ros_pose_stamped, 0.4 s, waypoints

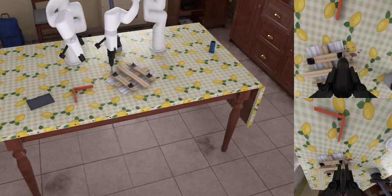R 399 -301 991, -8 31 -95, -97 -25 0, 8. L 349 -107 952, 2 -5 -100, -97 -24 -1, 31. Camera 1942 -414 1961, -72 25 -65, 31 95 3
right_pose: {position: {x: 0.3992, y: -0.3005, z: 0.9911}, orientation: {x: -0.779, y: 0.605, z: 0.128, w: 0.101}}
right_gripper: {position: 0.0080}
left_pose: {position: {x: 0.3491, y: -0.1070, z: 0.9515}, orientation: {x: 0.787, y: -0.617, z: 0.022, w: 0.013}}
left_gripper: {position: 0.0308}

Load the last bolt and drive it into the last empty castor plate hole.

right_pose: {position: {x: 0.3990, y: -0.3006, z: 0.9911}, orientation: {x: -0.779, y: 0.605, z: 0.128, w: 0.101}}
right_gripper: {position: 0.0090}
left_pose: {position: {x: 0.3484, y: -0.1063, z: 0.9462}, orientation: {x: 0.785, y: -0.620, z: 0.020, w: 0.013}}
left_gripper: {position: 0.0000}
